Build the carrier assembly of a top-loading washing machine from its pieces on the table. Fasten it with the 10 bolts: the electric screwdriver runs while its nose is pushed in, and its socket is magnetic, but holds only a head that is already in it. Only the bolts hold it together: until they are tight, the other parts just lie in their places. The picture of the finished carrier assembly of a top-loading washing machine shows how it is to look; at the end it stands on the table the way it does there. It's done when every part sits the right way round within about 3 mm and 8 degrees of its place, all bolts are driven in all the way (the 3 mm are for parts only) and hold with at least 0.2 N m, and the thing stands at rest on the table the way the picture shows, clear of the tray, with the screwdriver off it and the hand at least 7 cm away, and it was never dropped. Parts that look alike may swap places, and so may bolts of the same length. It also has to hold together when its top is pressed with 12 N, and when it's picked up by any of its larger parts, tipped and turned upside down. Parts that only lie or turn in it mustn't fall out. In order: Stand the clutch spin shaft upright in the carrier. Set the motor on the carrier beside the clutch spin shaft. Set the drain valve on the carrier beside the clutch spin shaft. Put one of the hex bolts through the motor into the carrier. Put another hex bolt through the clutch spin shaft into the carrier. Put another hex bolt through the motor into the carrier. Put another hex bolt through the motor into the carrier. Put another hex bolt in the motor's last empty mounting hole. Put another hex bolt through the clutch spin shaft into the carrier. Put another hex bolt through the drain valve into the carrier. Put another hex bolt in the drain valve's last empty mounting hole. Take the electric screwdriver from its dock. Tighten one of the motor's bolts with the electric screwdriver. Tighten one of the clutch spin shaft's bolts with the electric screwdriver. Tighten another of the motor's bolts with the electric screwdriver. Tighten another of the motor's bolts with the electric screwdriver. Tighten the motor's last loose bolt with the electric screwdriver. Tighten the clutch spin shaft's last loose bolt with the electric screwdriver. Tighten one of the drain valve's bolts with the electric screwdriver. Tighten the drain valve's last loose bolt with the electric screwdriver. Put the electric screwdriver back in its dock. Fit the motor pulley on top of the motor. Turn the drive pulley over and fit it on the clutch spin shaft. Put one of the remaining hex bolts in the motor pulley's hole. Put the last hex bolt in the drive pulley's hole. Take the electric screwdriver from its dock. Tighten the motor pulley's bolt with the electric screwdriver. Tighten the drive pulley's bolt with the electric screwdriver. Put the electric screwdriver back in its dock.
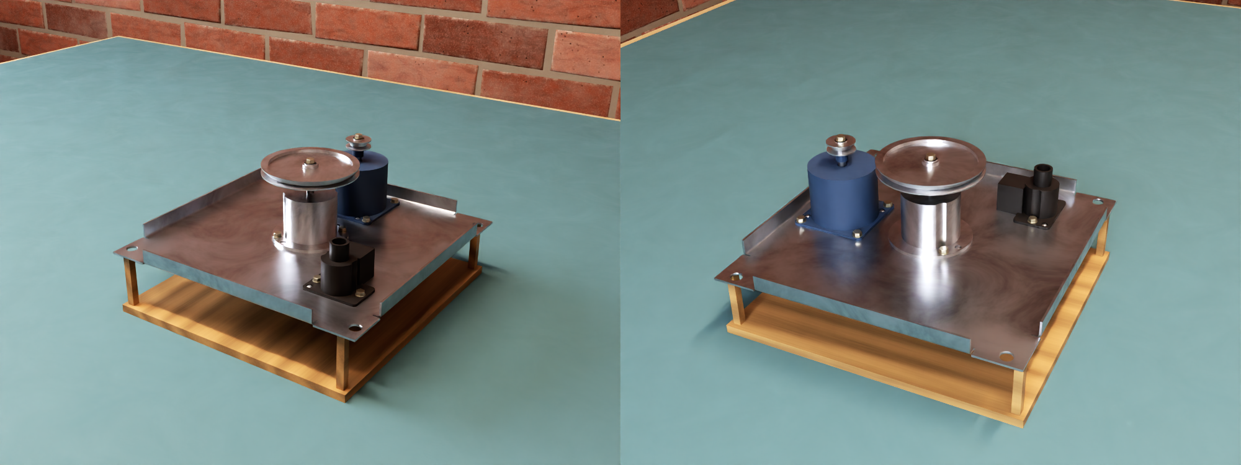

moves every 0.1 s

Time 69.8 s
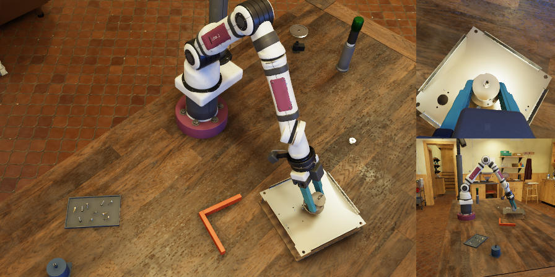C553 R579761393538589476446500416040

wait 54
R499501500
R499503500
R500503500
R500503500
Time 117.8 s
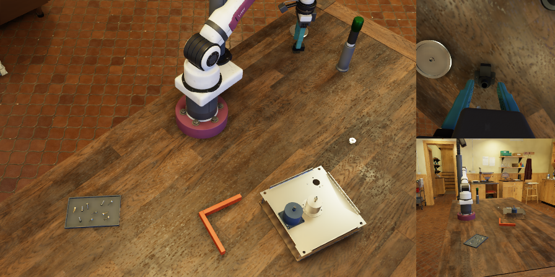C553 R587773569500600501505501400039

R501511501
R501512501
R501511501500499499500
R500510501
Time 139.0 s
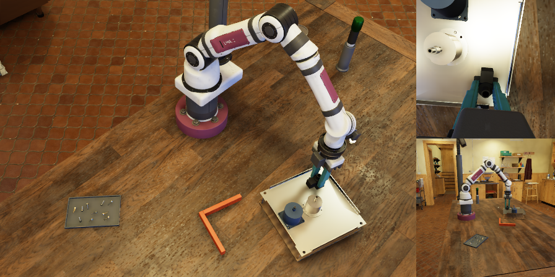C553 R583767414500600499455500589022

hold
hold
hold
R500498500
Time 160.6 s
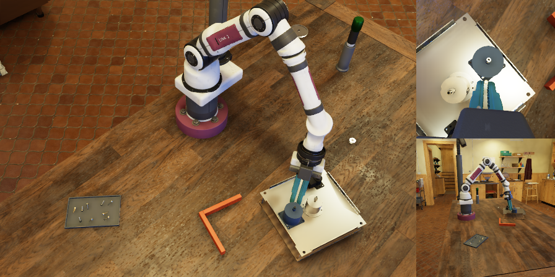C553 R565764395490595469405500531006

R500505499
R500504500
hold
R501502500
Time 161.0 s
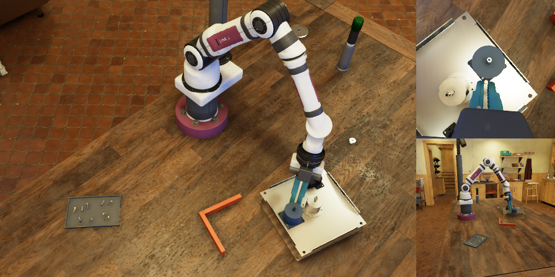C553 R565766395490595469405500531006

hold
R500501500
R499500500
hold
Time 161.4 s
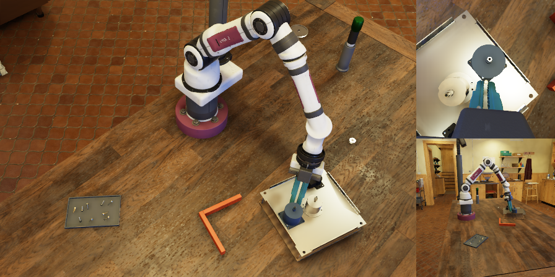C553 R565766395490595469405500531006

R499500500
R499500499
hold
R500501500
hold
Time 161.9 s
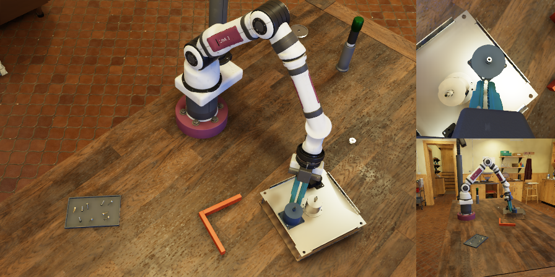C553 R565767395491595469405500530006

R500501500
hold
hold
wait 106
R500501500
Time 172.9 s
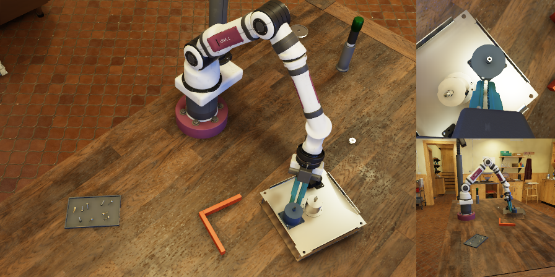C553 R565767395490595469405500531006

R500502500
R500503500500500500504
hold
hold
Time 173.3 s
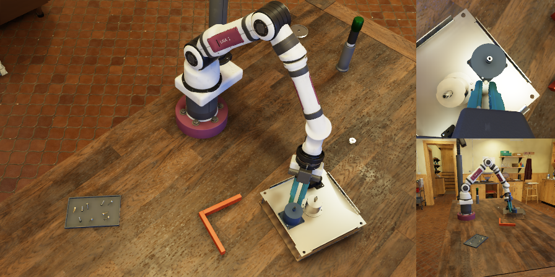C553 R565768395490595469405500531010

hold
R500498500
R500495500
R499492501500501500500
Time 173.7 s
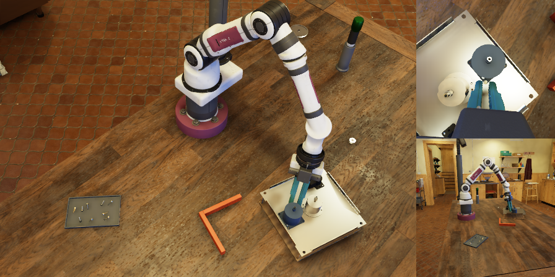C553 R565766395490595469405500531010

R496490501501503500500
R489490502503506499500
R480491503506510498500
R471494505510515496500
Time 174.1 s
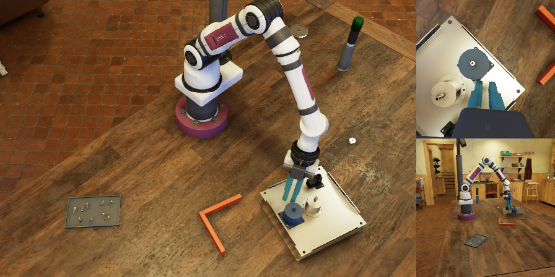C553 R560763396489596474408500539010

R461497505512521495500
R454501506514525493500
R450504506515527491500
R450505506514529490500
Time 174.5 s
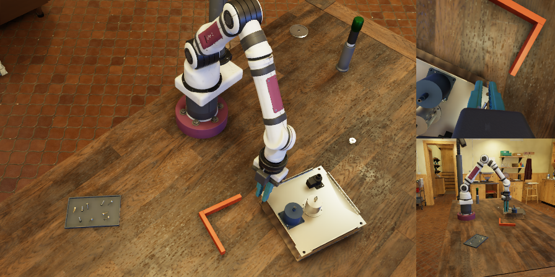C553 R539763398497600499429499571010

R450505504513530489500
R450505503511530488500
R449505502509530487500
R449504501507530486500
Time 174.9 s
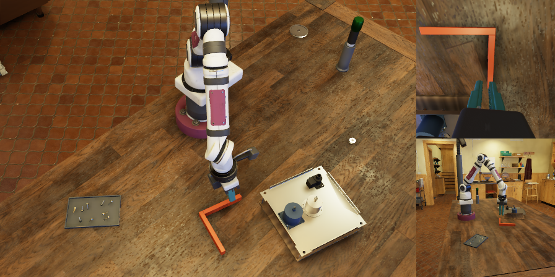C553 R519765399520597511465497594010

R449504500505530486500
R449504499504531486500
R448505498502532486500
R448505498499532487500
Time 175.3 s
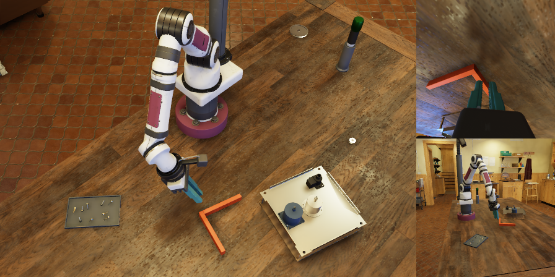C553 R500766399541591503503496600010

R447505498498533488500
R447504497497533489500
R445504496495533491500
R443505495494534492500
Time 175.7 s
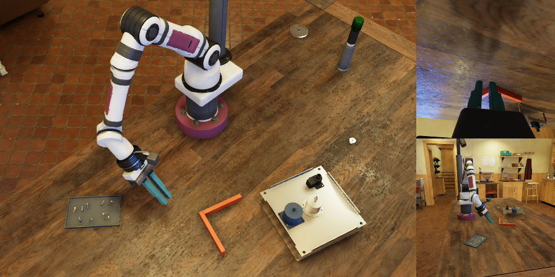C553 R475767397552581471553496585010

R441505495493535493500
R440504495493536495500
R440504496493537497500
R440505496493537498500
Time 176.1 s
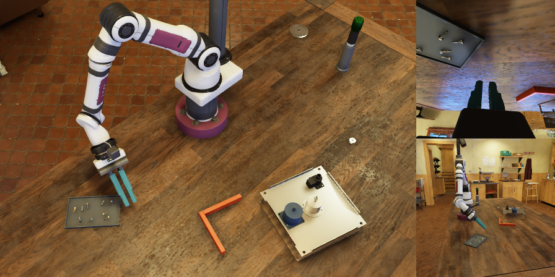C553 R450769395535572440588497548010

R440504497493537499500
R440504498494537501500
R441504499495537502500
R446505500497534502500
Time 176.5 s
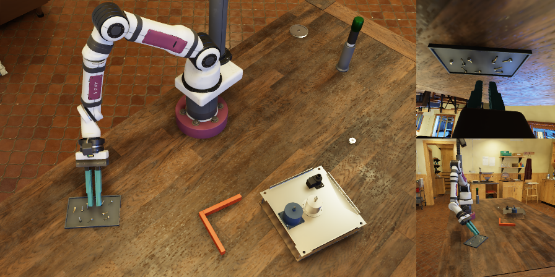C553 R426770393500566425600499499010

R455507501498528502500
R467509501499521503500
R479510502499515502500
R488509501500509501500
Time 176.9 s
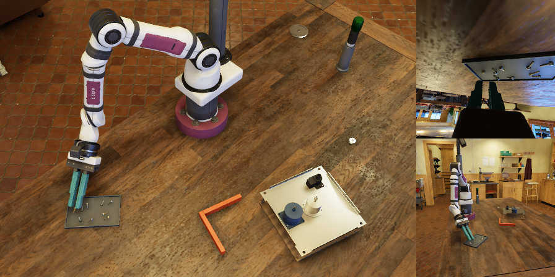C553 R413774394479564426596500472010

R495507501500504501500
R498504500
R500502500
hold
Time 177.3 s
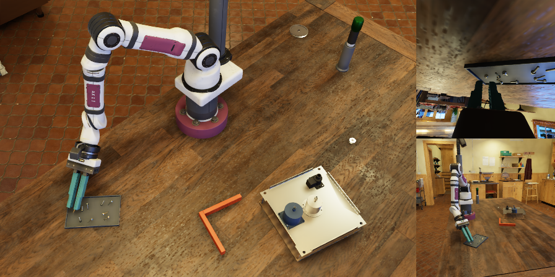C553 R412775394477564427595501470010

hold
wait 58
R500501500
R500503501
R500504501
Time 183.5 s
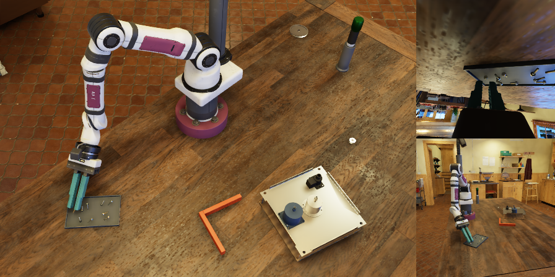C553 R412776394477564427595501470010

R500505501
R500505501500500499500
R499504501
R499503500
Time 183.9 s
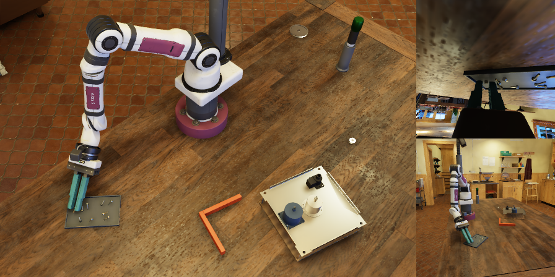C553 R412778395477564427595500470010

hold
hold
hold
R500500500500500500497
hold
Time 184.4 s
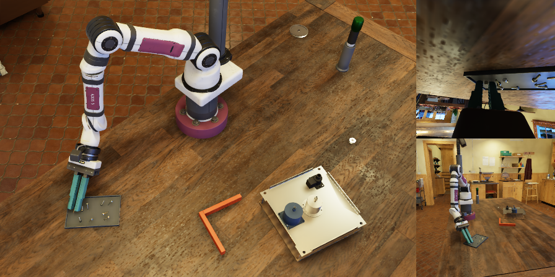C553 R412778394477564427595500470006

hold
R501500500500500500497
hold
R500500500
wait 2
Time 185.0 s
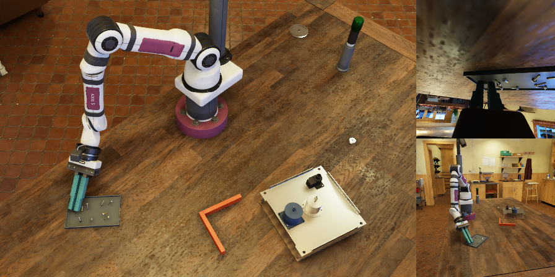C553 R412778394477564427595500470006

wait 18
R500498500
R501495500
R505492500501497502500
R510490500502493504500
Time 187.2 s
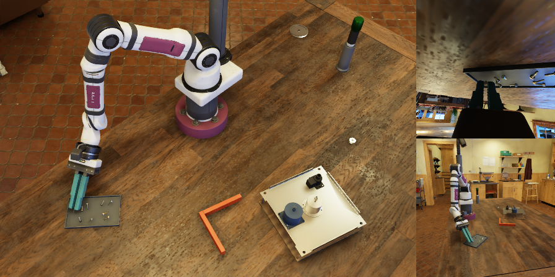C553 R413776395478564427596501472006

R518488500502487507500
R526487500503482509500
R536488500504476513500
R544490501504470516500
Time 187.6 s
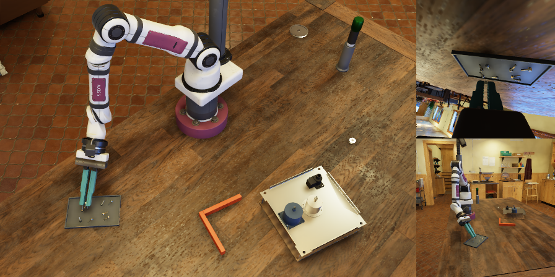C553 R424771395487565425599516496006

R549492502503467517500
R550493502503465518500
R550493502502464519500
R550493503501464518500
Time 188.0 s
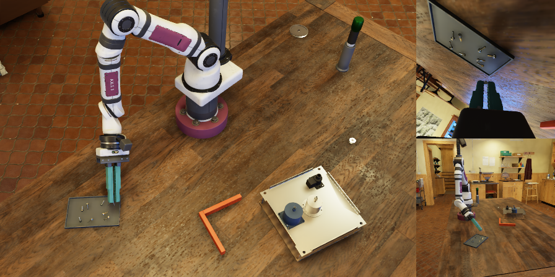C553 R442768396502567426585537536006

R551493504500465518500
R551493504499465518500
R551492504498464518500
R550492504497464518500
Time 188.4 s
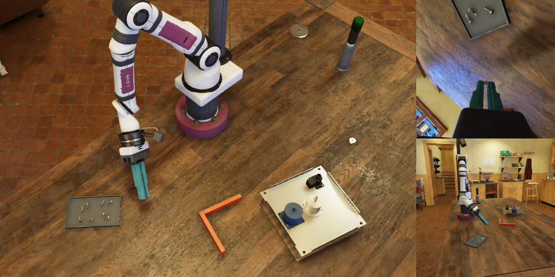C553 R465765397521571432539558572006

R550492504496464518500
R550492503495464518500
R550493501494463517500
R549495500493463516500
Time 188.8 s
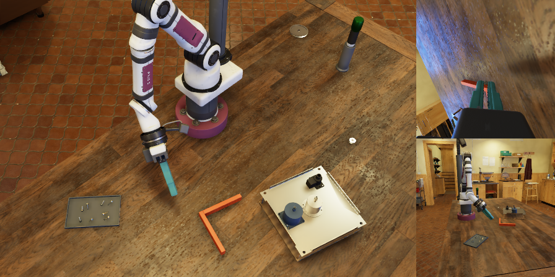C553 R483762399532574441490565575006

R548497500492464516500
R548497500492464516500
R549498500491464515500
R549499499490464514500
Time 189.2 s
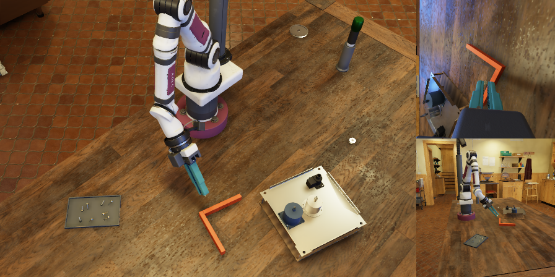C553 R506760399542578453436562545006

R549500498489464513500
R548500498489464513500
R548500498488463513500
R548500498487463512500
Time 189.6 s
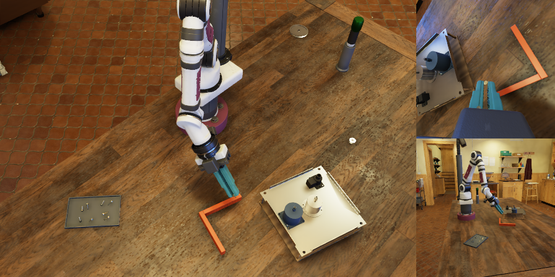C553 R526760398547580464413549496006

R547500497487464511500
R547500497487464511500
R546500498486464510500
R545500498486464509500
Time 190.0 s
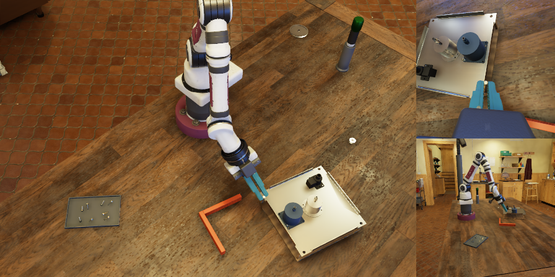C553 R545761397549583474422529444006

R544499498486465508500
R543499498487467508500
R537501498488472506500
R531504498490477504500
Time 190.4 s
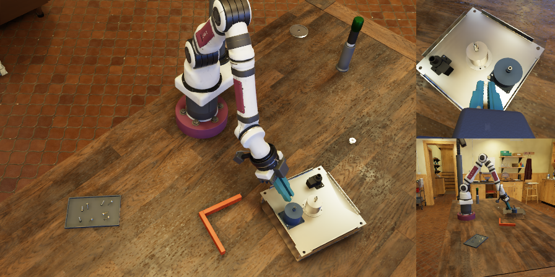C553 R563761397550585482454508411006

R522505498493484503500
R514505498496491502500
R508504498498496500500
R505503498
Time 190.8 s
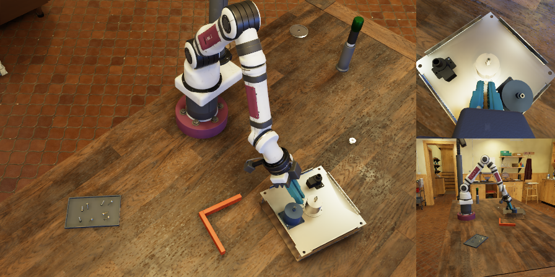C553 R569763396549585484469500405006

R502502499
hold
R500500500500500500500
hold
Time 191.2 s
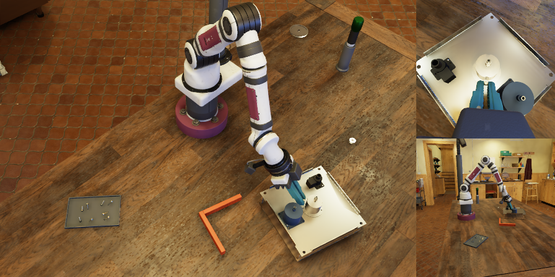C553 R570764396550585484469500405006

hold
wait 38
R500501500
R500503500
R501505500
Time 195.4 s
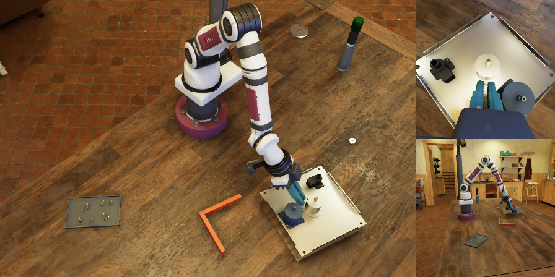C553 R570765396550585484469500405006

R501504500
R501503500
R500502499
R500501499
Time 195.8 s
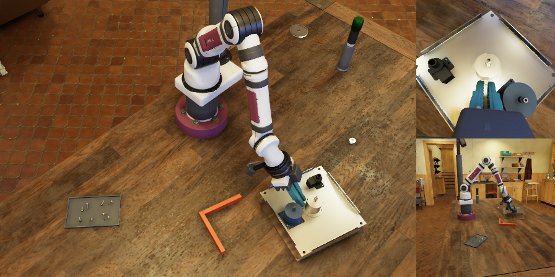C553 R570766396550585484469500405006

hold
R501501500
R500501501
hold
R499501500
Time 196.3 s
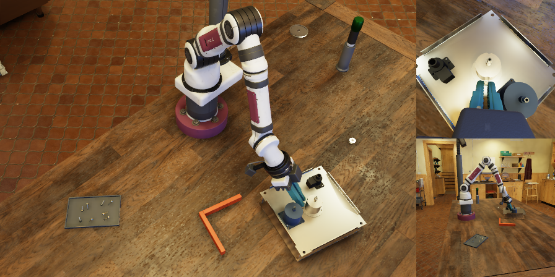C553 R570766396550585484469500405006

R499500499
R500501499
hold
R500501500
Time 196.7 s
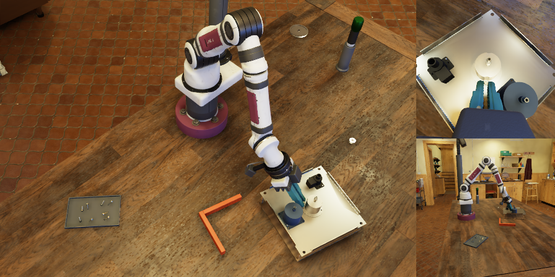C553 R570766396550585484469500405006

hold
hold
hold
hold
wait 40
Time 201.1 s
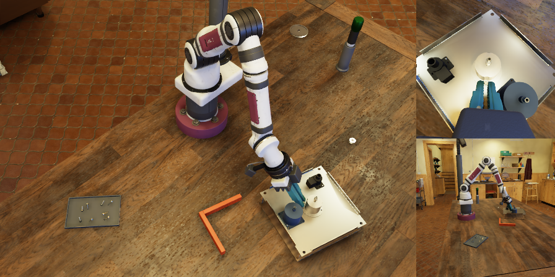C553 R570767396550585484469500405006

hold
hold
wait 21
R500501500
R500503500500500500504
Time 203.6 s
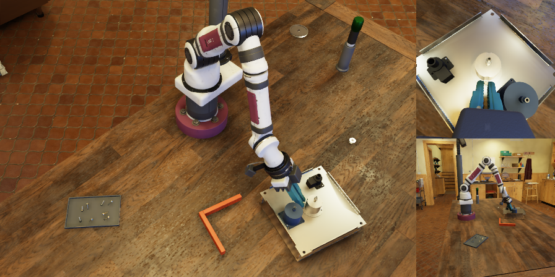C553 R570767396550585484469500405006

hold
hold
hold
hold
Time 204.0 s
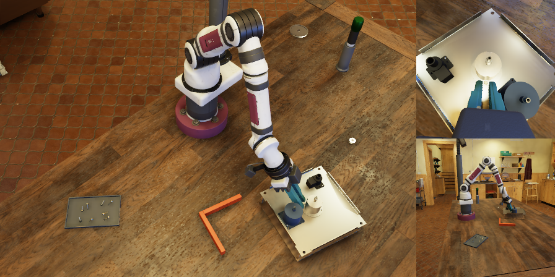C553 R570767396550585484469500405010

R500498500
R500494500
R500489500
R500485501
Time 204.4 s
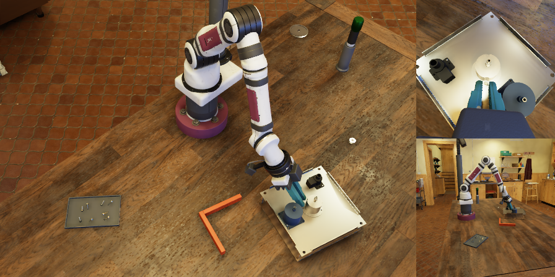C553 R570764396550585484469500405010

R498481500502502499500
R494479498503504499500
R488479495506508497500
R483482492510513495500
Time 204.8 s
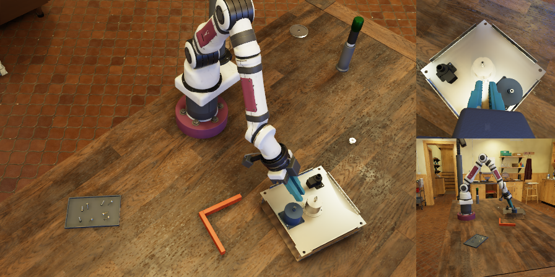C553 R566755395551584485461507408010

R479489489514520493500
R475497488517525491500
R471502486519528489500
R468505484520529488500
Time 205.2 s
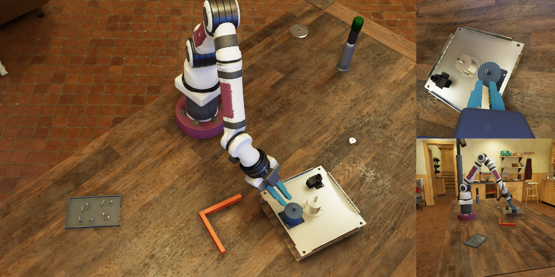C553 R557754390557581486437531429010

R467505484520530488500
R466504486519531488500
R466502487518531488500
R466502487518531487500
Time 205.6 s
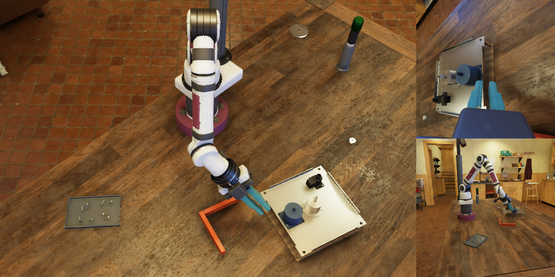C553 R543755384564574482424559474010

R466501488518531486500
R465501490517532486500
R464500492516532486500
R463500493516532486500
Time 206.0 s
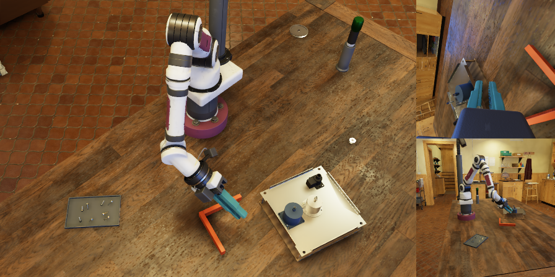C553 R526755379568565467442576529010

R463500494515532485500
R463499496514532485500
R461499497514532485500
R460499497513532484500
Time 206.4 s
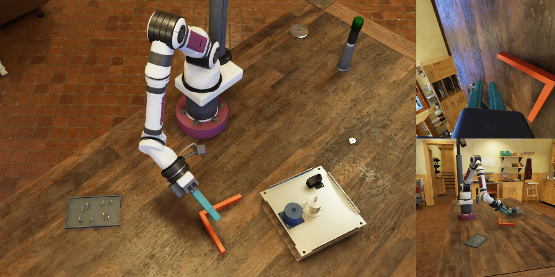C553 R510755377563559449482574564010

R459499498512533484500
R459499499511533484500
R458500501510534484500
R458500503509534484500
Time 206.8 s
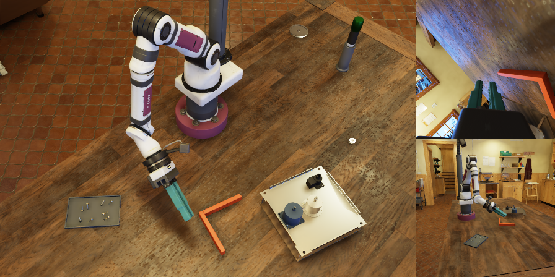C553 R492754377548554431533562571010

R458501506508534484500
R459504508506534484500
R459509509505535484500
R461513510505535485500
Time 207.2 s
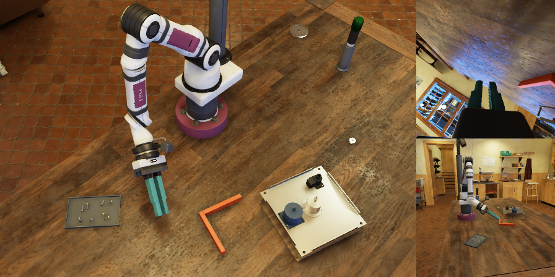C553 R477756380527552419572545553010

R462516512504536485500
R463519514503536486500
R463520516501536487500
R463519518500537487500
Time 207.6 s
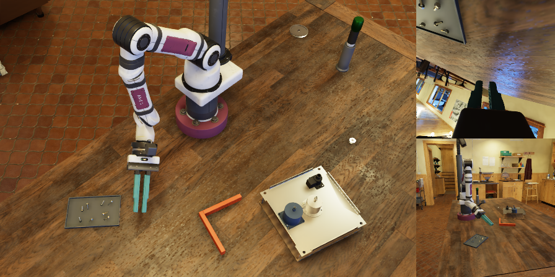C553 R458764386491552415598522504010

R463518521499537488500
R463517524499537490500
R466515524499535492500
R471513521498531493500
